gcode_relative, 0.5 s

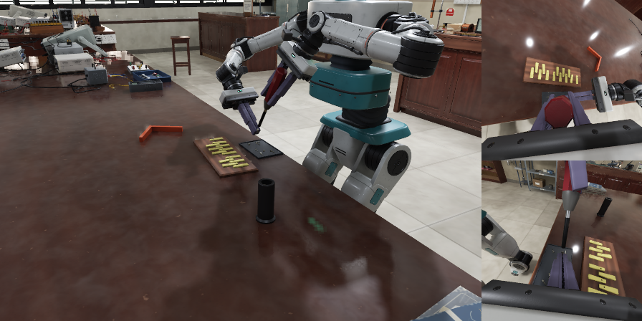R 402 -25 69, -6 78 -62, 100 8 0, 2. L 401 58 201, 38 -42 -82, 7 -87 48, 33. Base. Camera 973 1037 489, -40 -82 -40, -90 44 0

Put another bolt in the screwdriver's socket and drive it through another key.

T1 G91 G1 X0.0 Y0.1 Z0.9 A0.0 B0.0 C0.0 S0.0
T2 G91 G1 X0.0 Y-4.4 Z-10.2 A0.0 B0.0 C0.0 S0.0
